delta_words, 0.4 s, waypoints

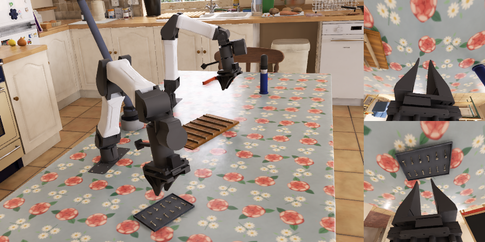R -98 548 855, 11 99 -13, 73 1 69, 30. L 165 534 1690, 13 98 -11, 65 0 76, 24. Camera 1389, -3 38 92, 100 7 0

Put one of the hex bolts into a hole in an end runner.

R left 8 down 26 away 15 tipaway 5 cw 1 tipleft 4 L tipaway 0 close 1
